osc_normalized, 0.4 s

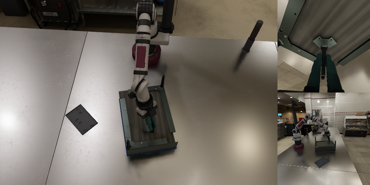R 525 56 126, 24 24 -94, -71 70 0, 11. Camera 981 36 1108, -54 -5 -84, -8 100 0

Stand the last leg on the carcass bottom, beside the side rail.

[0.005, 0.002, 0.067, 0.000, 0.000, 0.000, 0.99]
